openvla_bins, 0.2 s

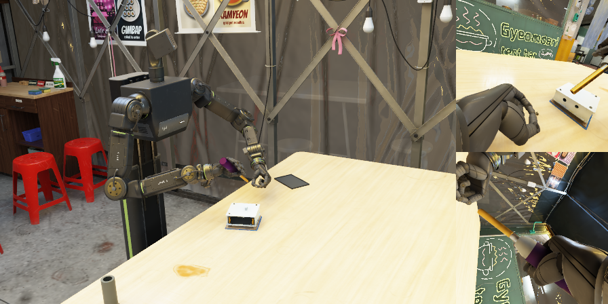R 57 81 1827, 84 39 -37, 49 -83 25, 0, tips 11 41 100, 17 39 104, 3 37 102, -10 38 102, -23 39 91. L 119 150 2011, -42 81 -41, -81 -14 57, 0, tips 14 -34 90, 16 -44 92, 5 -37 54, -8 -36 48, -18 -34 44. Base. Camera 837, -5 -95 -31

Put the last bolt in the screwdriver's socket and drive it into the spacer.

128 128 128 128 128 128 1 128 128 128 128 128 128 128 128 128 128 128 128 128 128 128 128 129 128 127 127 129 0 128 128 128 128 128 128 128 128 128 128 128 128 128 128 128 128 128 128
